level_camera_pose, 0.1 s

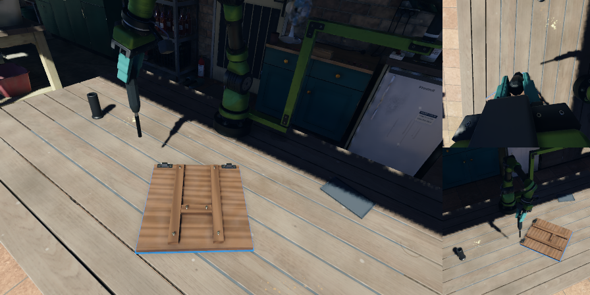R -216 257 603, -33 93 13, 37 0 93, 29. Camera 593, 5 62 78, 100 -8 0
R446564401467593513537500593029

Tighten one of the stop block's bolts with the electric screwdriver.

R454565392466593513537501593000
